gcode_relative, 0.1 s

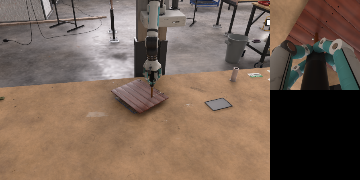R 629 -135 165, 1 5 -100, -97 -23 -2, 28, tips 0 -20 147, 16 -14 146, 20 11 145, -3 22 145, -20 3 145. Base. Camera 1743 -398 864, -82 11 -56, 14 99 0

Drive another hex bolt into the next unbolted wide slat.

G91 G1 X0.0 Y0.0 Z0.0 A0.0 B0.0 C0.0 S13.0
